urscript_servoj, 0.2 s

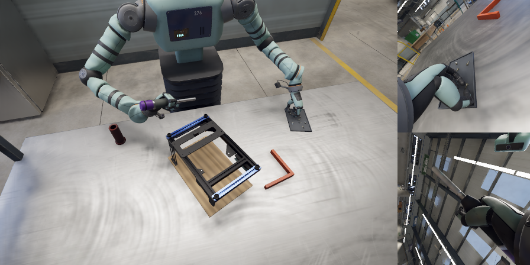R joints 24 53 -44 108 25 51 -40, 470 -124 254, 83 55 6, -34 41 85, 0, tips 31 55 86, 16 28 63, 5 27 62. L joints -11 37 11 108 56 -65 33, 377 437 1, 3 -13 -99, -98 -22 0, 5, tips 15 -27 91, 15 -52 91, 5 -36 62. Torso joints 255. Base. Camera 993 -133 744, -63 10 -77, 20 98 -4
servoj([0.4176, 0.9337, -0.7723, 1.8792, 0.4399, 0.8900, -0.6969]) # right
rq_move(255) # right
set_thumb([0.031, 0.055, 0.086]) # right
set_index([0.016, 0.028, 0.063]) # right
set_middle([0.005, 0.027, 0.062]) # right
servoj([-0.1963, 0.6540, 0.1912, 1.8815, 0.9782, -1.1414, 0.5683]) # left
rq_move(238) # left
set_thumb([0.015, -0.027, 0.091]) # left
set_index([0.015, -0.052, 0.091]) # left
set_middle([0.005, -0.036, 0.062]) # left
set_torso([0.255])
set_base([0.000, 0.000, 0.0000])

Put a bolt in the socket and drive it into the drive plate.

servoj([0.4182, 0.9372, -0.7717, 1.8836, 0.4459, 0.8808, -0.6947]) # right
set_thumb([0.029, 0.062, 0.081]) # right
set_index([0.018, 0.036, 0.041]) # right
set_middle([0.004, 0.040, 0.047]) # right
servoj([-0.1963, 0.6467, 0.1858, 1.8827, 0.9679, -1.1393, 0.5703]) # left
rq_move(253) # left
set_thumb([0.015, -0.031, 0.089]) # left
set_index([0.015, -0.049, 0.090]) # left
set_middle([0.005, -0.036, 0.061]) # left
set_base([0.000, 0.000, -0.0003])
